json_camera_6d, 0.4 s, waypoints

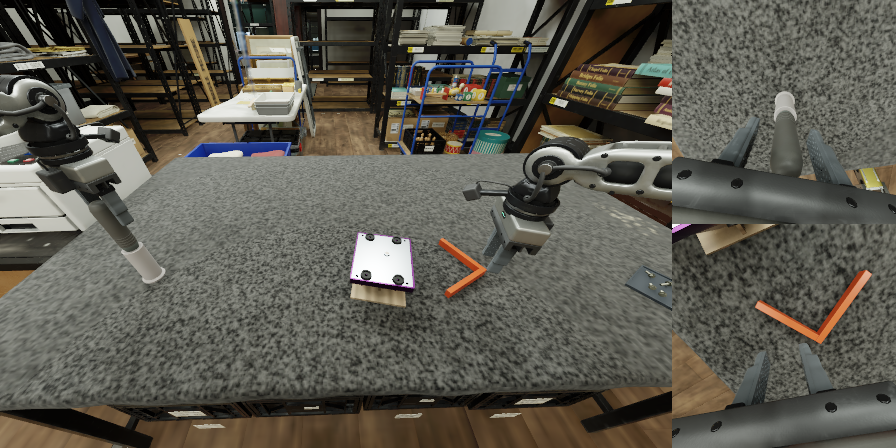R 317 71 464, -1 77 63, 29 -60 74, 37. L -451 -18 463, 0 77 63, 94 22 -27, 58. Base. Camera 461, 0 -77 -64
{"right": {"position": [0.317, 0.071, 0.464], "rotation": [-0.957, -0.190, 0.219, 0.290, -0.605, 0.742], "gripper": 0.037}, "left": {"position": [-0.451, -0.018, 0.463], "rotation": [0.348, -0.593, 0.726, 0.937, 0.220, -0.270], "gripper": 0.058}, "base": [0.000, 0.000, 0.000]}

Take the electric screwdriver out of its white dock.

{"right": {"position": [0.318, 0.071, 0.464], "rotation": [-0.957, -0.190, 0.219, 0.290, -0.605, 0.742], "gripper": 0.037}, "left": {"position": [-0.451, -0.005, 0.476], "rotation": [0.348, -0.594, 0.725, 0.937, 0.220, -0.270], "gripper": 0.058}, "base": [0.000, 0.000, 0.000]}
